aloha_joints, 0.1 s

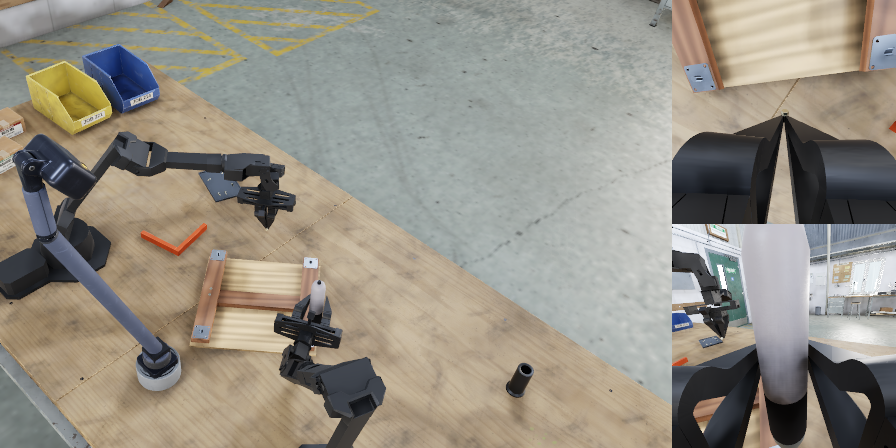R joints 68 -11 154 -134 63 -26, 308 -207 192, 88 47 0, 47 -88 0, 32. L joints 43 35 58 0 83 73, 449 102 122, 5 -5 -100, -49 87 -7, 2. Camera -453 -778 1339, 59 43 -69, 66 -74 10
[0.756, 0.612, 1.006, 0.003, 1.451, 1.274, 0.03, 1.185, -0.186, 2.691, -2.335, 1.096, -0.449, 0.48]

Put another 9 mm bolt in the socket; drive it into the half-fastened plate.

[0.847, 0.651, 0.961, 0.002, 1.473, 1.129, 0.00, 1.185, -0.186, 2.693, -2.335, 1.099, -0.445, 0.32]
